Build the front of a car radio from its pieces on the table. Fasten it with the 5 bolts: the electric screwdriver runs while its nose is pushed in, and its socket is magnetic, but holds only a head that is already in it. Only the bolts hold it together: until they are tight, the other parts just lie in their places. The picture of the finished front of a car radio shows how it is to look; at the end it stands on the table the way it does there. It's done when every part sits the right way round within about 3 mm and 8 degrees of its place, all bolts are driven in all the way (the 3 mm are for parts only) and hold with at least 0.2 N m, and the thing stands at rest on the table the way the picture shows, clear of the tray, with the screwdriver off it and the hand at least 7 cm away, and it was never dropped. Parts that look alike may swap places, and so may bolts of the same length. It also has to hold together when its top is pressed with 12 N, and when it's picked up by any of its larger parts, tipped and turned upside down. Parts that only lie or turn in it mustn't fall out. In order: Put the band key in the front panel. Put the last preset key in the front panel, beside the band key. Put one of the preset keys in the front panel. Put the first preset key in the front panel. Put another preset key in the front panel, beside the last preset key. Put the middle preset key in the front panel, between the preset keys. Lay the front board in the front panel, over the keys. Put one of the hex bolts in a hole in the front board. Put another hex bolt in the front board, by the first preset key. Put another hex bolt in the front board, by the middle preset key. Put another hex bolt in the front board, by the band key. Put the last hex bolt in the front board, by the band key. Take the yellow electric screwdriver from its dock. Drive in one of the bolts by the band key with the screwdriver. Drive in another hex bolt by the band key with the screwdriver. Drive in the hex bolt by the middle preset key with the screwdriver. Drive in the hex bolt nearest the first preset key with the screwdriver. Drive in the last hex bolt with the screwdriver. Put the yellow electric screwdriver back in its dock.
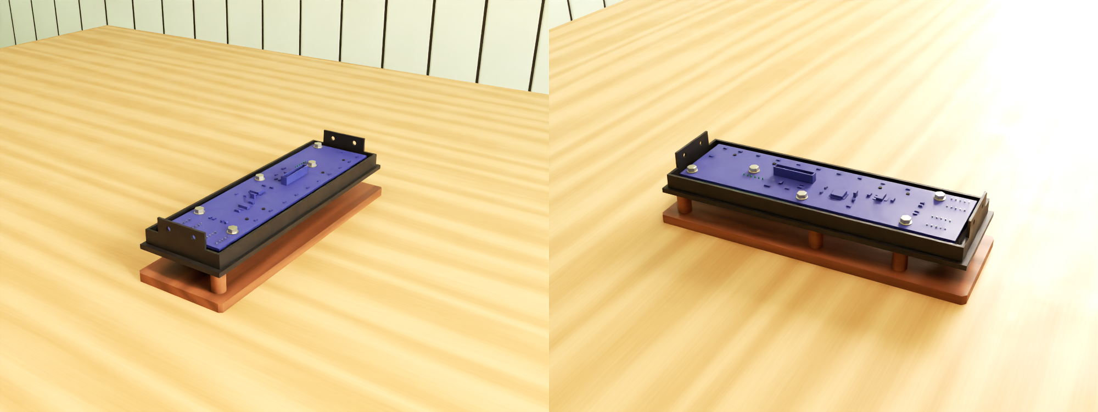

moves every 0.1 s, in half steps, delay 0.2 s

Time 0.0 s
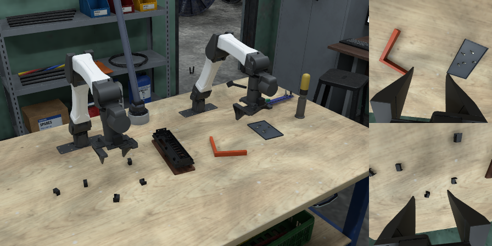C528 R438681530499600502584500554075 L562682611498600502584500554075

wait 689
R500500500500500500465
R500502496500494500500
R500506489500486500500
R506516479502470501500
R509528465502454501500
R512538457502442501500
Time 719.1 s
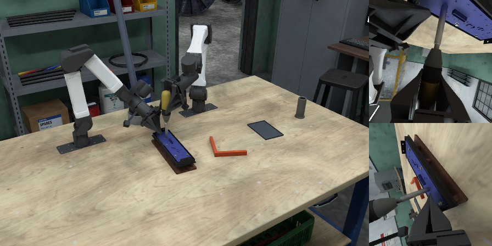C528 R477698591568561460436576508000 L478665591433535435570503429036

hold
hold
L519616552
hold
hold
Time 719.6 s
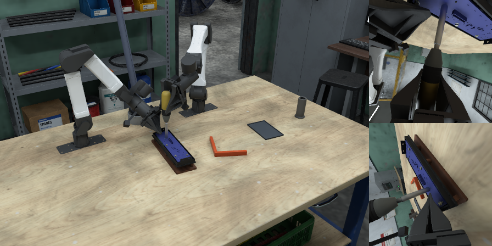C528 R477698591568561460436576508000 L478665591433535435570503429036

hold
hold
L518616554
hold
hold
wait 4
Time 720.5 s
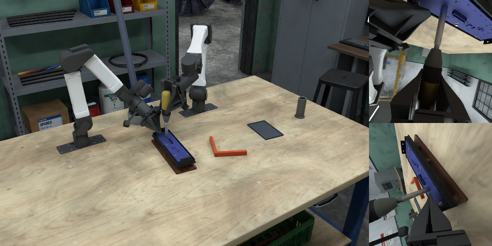C528 R477698591568561460436576508000 L477665591433535435570503429036

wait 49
L518612549545494487500
L514588537536496490500
L510560523524498494500
L506532513512498496500
L501502503501500498500
L501468492489500500500
L494442487482502502500
L495428485480502501500
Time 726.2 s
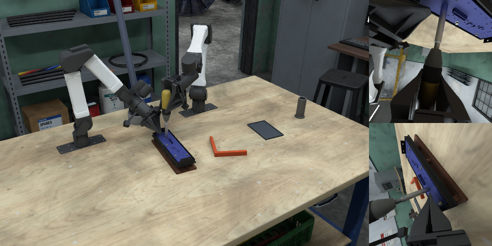C528 R477698591568561460436576508000 L478664591433533434571502429036

L499418485480502501500
L499410487
L498404489
L506398485477500504500
L519396479475496503500
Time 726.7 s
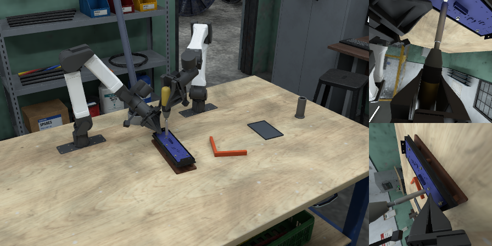C528 R477698591568561460436576508000 L478658592433535435570502429036

L542396473473488505500
R452572508 L567398470471480504500
R462558505504494529500 L585400472471474502500
R473544503503494520500 L595400476470472501500
R482528502500496513500 L590406483470474501500
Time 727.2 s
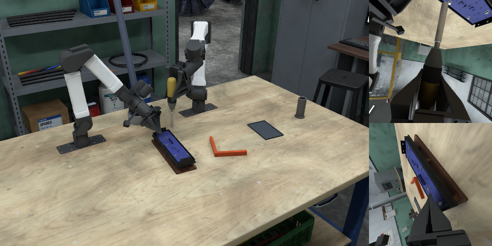C528 R477698591568561460436576508000 L489648589441533426578500437036

R490514503499498508500 L580412485470478499500
R491506496 L561420491471484498500
R495496496502498507500 L541424492474490496500
R507480498512500507500 L524428494475496497500
R522462498525506503500 L511432493475498497500
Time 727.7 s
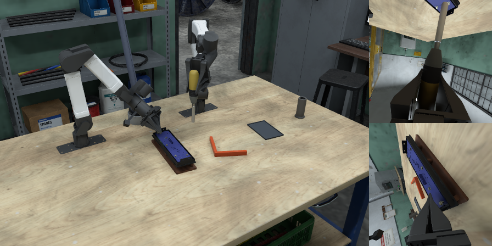C528 R477697591568561459436577508000 L508642586457529415589498454036

R541448494542512501500 L505436493
R544450491555516501500
R537464486562518506500
R524482488563520513500
R513500488564524518500
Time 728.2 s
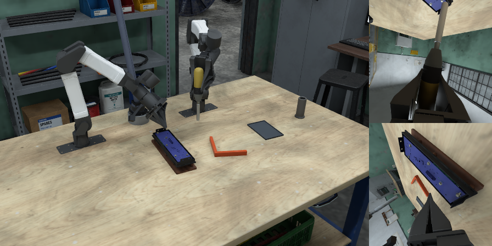C528 R482690589563573473434569531000 L511640587460529413591497458036

R504506491565526520500
R497502492564528522500
R496494494563530520500
R495490496561530519500
R491494496561530521500
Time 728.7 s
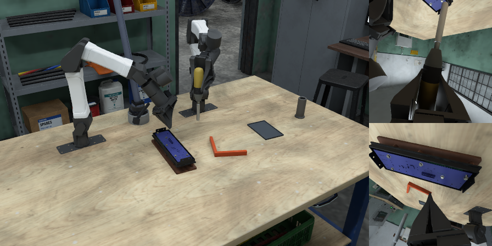C528 R484689587547588505438529573000 L511640587460529413591497458036

R493502497560532523500
R490510498559532524500
R492514499558532526500
R493516497552532526500
R497520497545528521500
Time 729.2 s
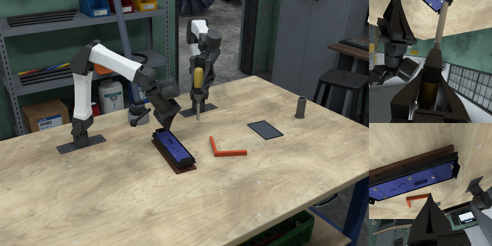C528 R481689587535585540460475588000 L511640587460529413591497458036

R501524496535522515500
R506526496521512508500
R505528498
R503524499503502499500
R501518498
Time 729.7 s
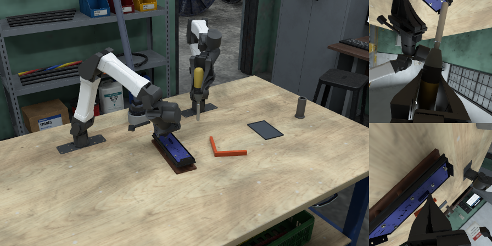C528 R480693586531573560485441580000 L511640587460529413591497458036

R498520493499500504500
R493524489493500506500
R490532486491498507500
R486540480488498508500
R486540482488498508500
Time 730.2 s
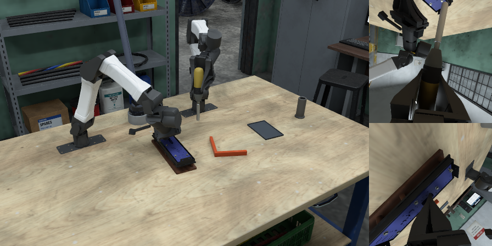C528 R480697586532573560485441580000 L511640587460529413591497458036

R486540482
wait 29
L497442492
L484444492
L469450491479502499500
L441460491483506500500
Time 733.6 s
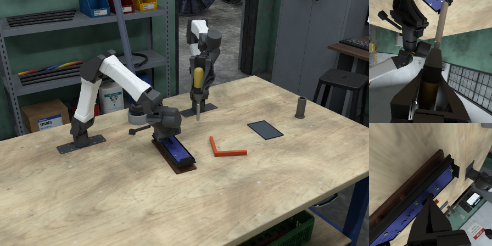C528 R480697586532574560485442580000 L511640587460528413590497457036

L419468493485506501500
L402472499484506503500
L395474505483504504500
L393472513483504504500
L394468516483504506500
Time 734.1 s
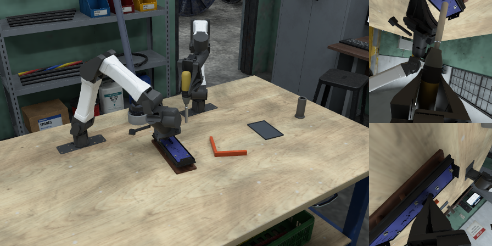C528 R480697586532573560485442580000 L496644588458532415590499456036

L395468518482504508500
L408470519481504510500
L429474514
L450476507481502512500
L470472495
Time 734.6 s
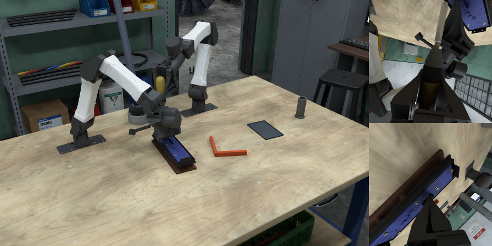C528 R480697586532573560485442580000 L473652595456537418588500453036

L482462485
L488450481
hold
hold
hold
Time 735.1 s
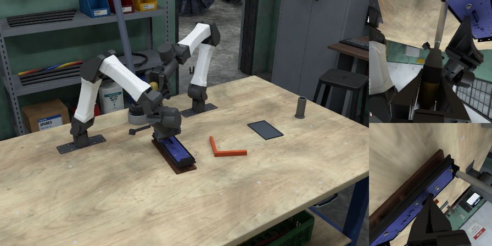C528 R480697586532573560485442580000 L467659598455538419588500452036

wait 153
L490442481
L488450481479498511500
L486454482
L488456481
L490458481482500508500
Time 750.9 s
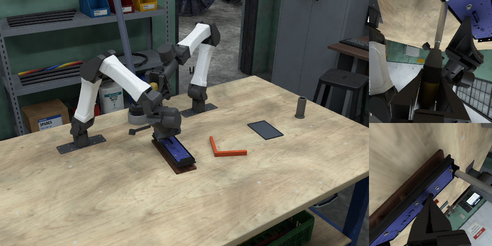C528 R480697586532573560485441580000 L467660598456537418588500452036

L495466485485500505500
L500474489490498505500
L501484492493498502500
L504494495496496499500
L510502497497496497500
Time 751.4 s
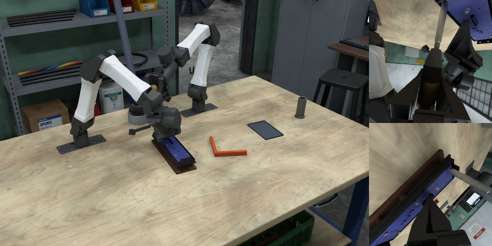C528 R480697586532573560485441580000 L467662598456538418588499452036

L514506497500496496500
L511508498
R486540482
hold
hold
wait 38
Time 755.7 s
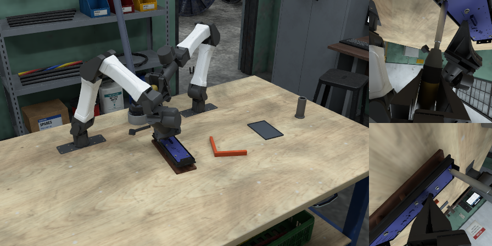C528 R480697586532573560485441580000 L468662598457538418588498453036

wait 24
L516508497501496498500
L526506495502496511500
L537506493502498522500
L543506493503500527500
L539518498504500523500
L533550508514498508500
L526582521525496490500
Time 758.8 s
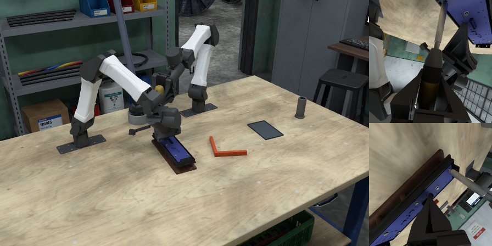C528 R480697586532573560485441580000 L472662597451533419587511452036

L527614536537498480500
L532638544546496475500
L532640546
L529638547545496472500
L518634549544498463500
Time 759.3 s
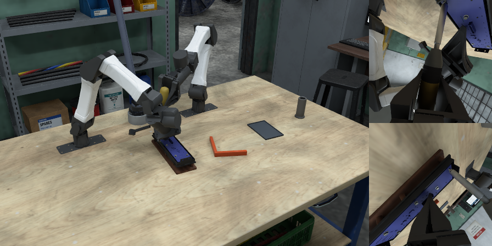C528 R480697586532573560485441580000 L475663597449531420586518452036

L509630550543500454500
L503626555541502449500
L505622555538504450500
L514626554
hold
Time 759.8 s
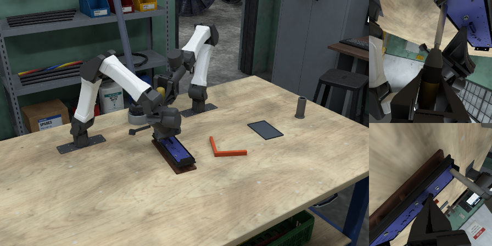C528 R480697586532573560485441580000 L471664598452535419587510452036

L530628552
hold
L532630552
hold
hold
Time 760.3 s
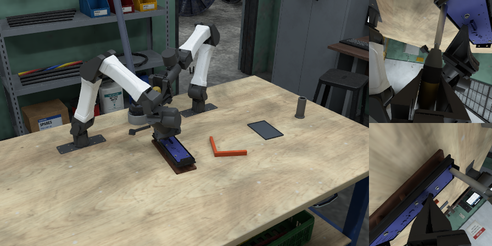C528 R480697586532573560485441580000 L469664598454536419587504452036

L532630552
L532632552545500470500
hold
hold
hold
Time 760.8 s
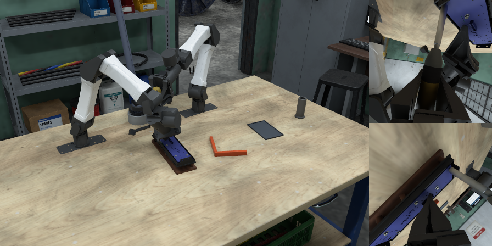C528 R480697586532573560485441580000 L469664598454536419588504452036

hold
L533632555
hold
hold
L533632553
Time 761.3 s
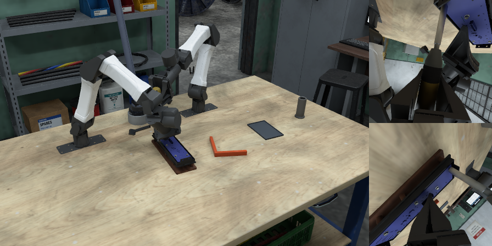C528 R480697586532573560485441580000 L469665598454536419588504452036

hold
L532632557
hold
L535634556
hold
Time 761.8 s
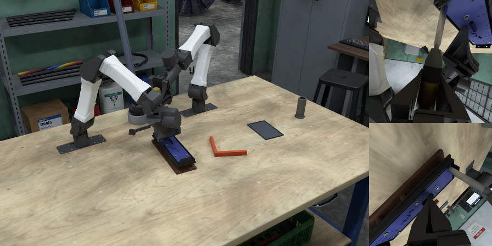C528 R480697586532573560485441580000 L469665598454536419588504452036

L533634555
L533636555
hold
hold
L535634556
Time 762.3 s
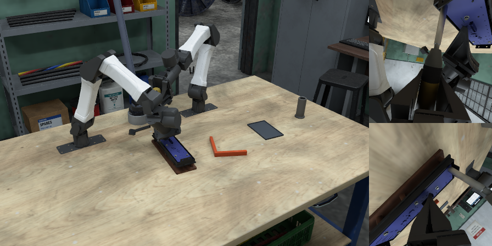C528 R480697586532573560485441580000 L469665598454536419588504452036

hold
L532636557
hold
hold
hold
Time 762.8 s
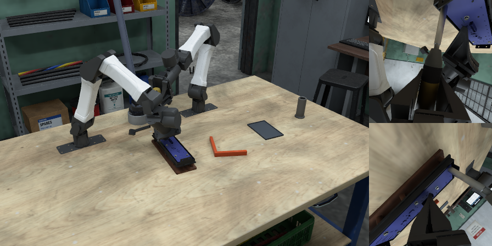C528 R480697586532573560485441580000 L469665599454536419588504452036

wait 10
L529620547540502474500
L521590534529502481500
L511558521518500487500
L505526508508500495500
L502488494497500501500
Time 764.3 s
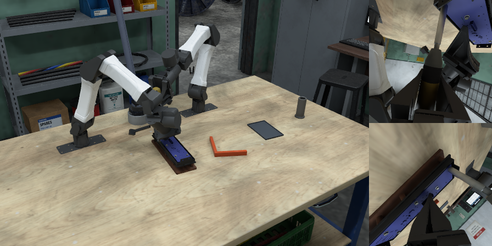C528 R480697586532573560485441580000 L469664598454535419587504452036

L494446487485500507500
L494420483479500509500
L496408482
L494394483
L494386483
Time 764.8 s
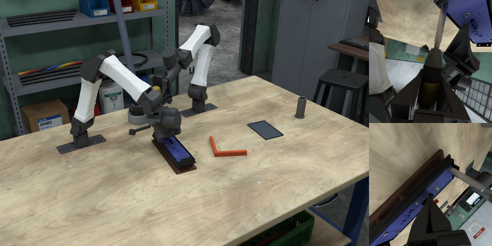C528 R481697586533573560485441580000 L469662598454535418588503452036

L499388480478496513500
L510394474479492511500
L529404462481484512500
L548412446481474512500
R487534484490498509500 L565422435483466511500
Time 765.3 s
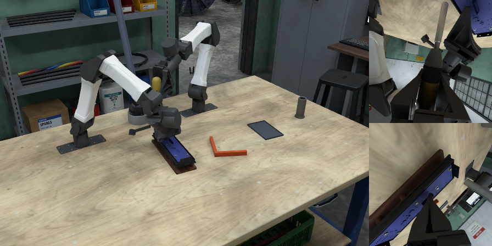C528 R481697586533573560485441580000 L471652597456536417589504455036

R490526488493498508500 L574428434483462511500
R494514493496500505500 L582430437481460510500
R497504497499500502500 L588432441481458510500
R499496497501500503500 L591432447482460508500
R498490499499500502500 L596432449482460508500
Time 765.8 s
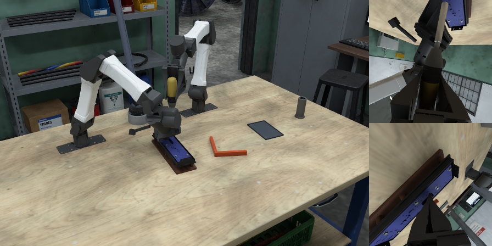C528 R481696586533573561485441579000 L490649585482538409598505483036

R498482495 L599432452480460507500
R495470490496502499500 L604432456478458507500
R489460479491506501500 L604434462479460505500
R475458459482514504500 L604434469480460503500
R459464438474522507500 L604434473480460503500
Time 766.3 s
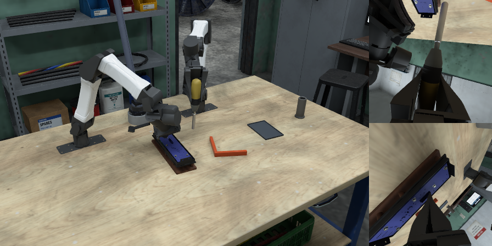C528 R480693585532573560486441579000 L514648578513541410598506517036

R445468419469528510500 L609434477480458503500
R429472416467532513500 L609434483478458500500
R414474416468536518500 L611434488479458499500
R406474422467538520540 L613434496479458499500
R405472428468538518540 L615434501480460497500
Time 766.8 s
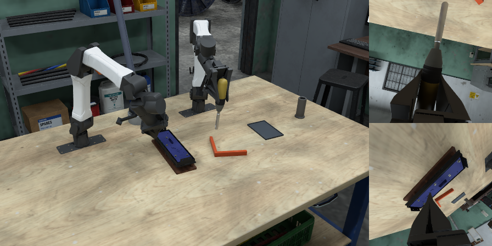C528 R468685568537587533509462592000 L539647576541543420587506548036

R406472437470536517540 L615438507480458497500
R408474448474534518529 L615440511481458495500
R420482463479528516500 L613442519479458494500
R439488475485522511500 L614442526479458492500
R456492486493514508500 L612444532482458491500
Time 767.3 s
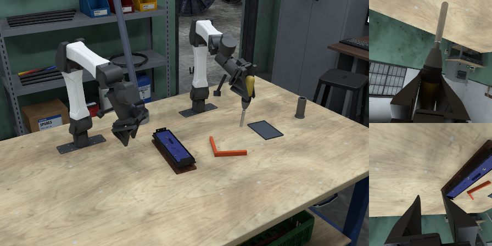C528 R447679551529596497542490590050 L566645580565544438567505574036

R468492494495510507500 L612442538482458491500
R479496499 L610444543482458491500
L607444551483456489500
L604446554483456487500
L601448560484456485500
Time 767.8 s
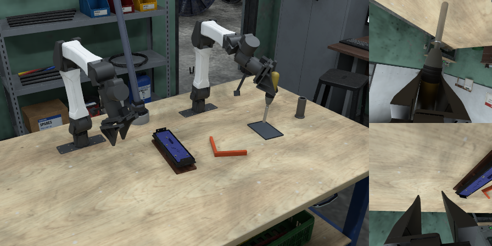C528 R440677547524596488550499586050 L591645591582544464538505592036

L599448565484458485500
L597450573487458484500
L594450580487456484500
L585450586487456482500
L581448592489456483500
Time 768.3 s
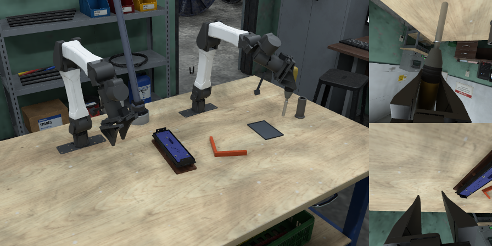C528 R440677547524596488550499586050 L614645611590543497502503600036

L578448598490456481500
L576448604490456481500
L569450605493456480500
L564450608494456481500
L559450610494456481500
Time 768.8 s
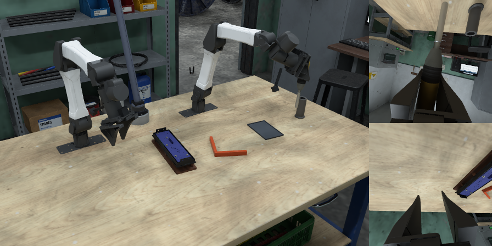C528 R440677547524596488550499586050 L631644635587540527469502595036

L554450612495456479500
L547452614498456478500
L537458606499460480500
L529466594499466480500
L521470568499476480500
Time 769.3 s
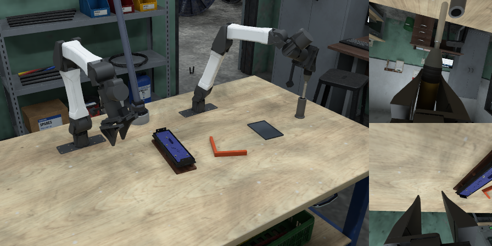C528 R440677547524596488550499586050 L641644658576537553443501582036

L515470540498484482500
L511468521
hold
L507462505496494482500
hold
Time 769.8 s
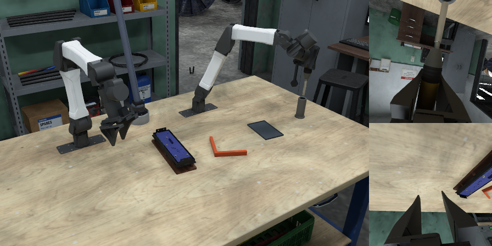C528 R440677547524596488550499586050 L644646670570536562433500575036

hold
hold
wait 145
L505458504
L503462503
L503470503500494483500
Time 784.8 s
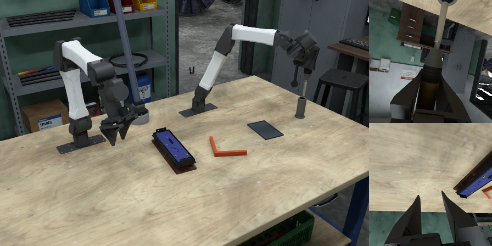C528 R440677547524596488550499586050 L644647669570536562433501574036

L503474503
L503476503
L503478503498496482500
L503486503
L506492502
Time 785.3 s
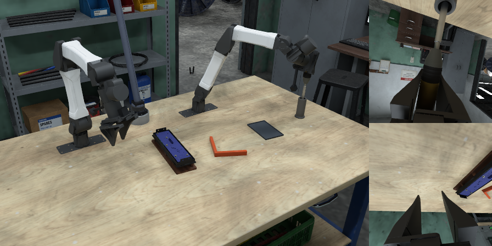C528 R439677547524596488550499586050 L644653669569536563433499575036

L507500503
L506504502
L504504500
L506498502
L509486504
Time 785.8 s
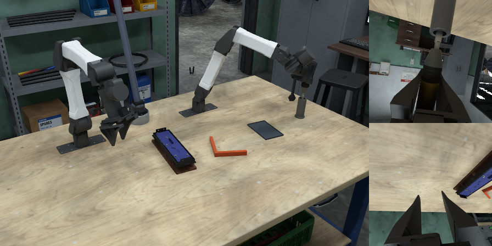C528 R439677547524596488550499586050 L644665669569536562434499575036

L512480502495494479500
L510478502
L509480499
L506490500498496489500
L504502500500498496500
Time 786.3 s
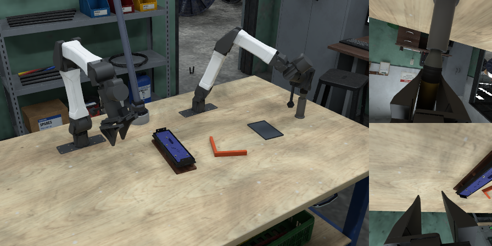C528 R439677547524596488550499586050 L644672669570535563433500574036

L501510496500502500500
L498518495500502504500
L498518495
L498518495500502504500
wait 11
L498518495500504504530
hold
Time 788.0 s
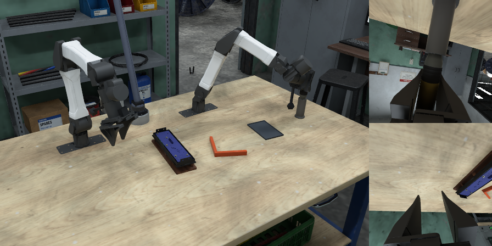C528 R439677547524596488550499586050 L644674670569535563433500574036

hold
hold
L500508496
L495504492
L487498484
L474488473
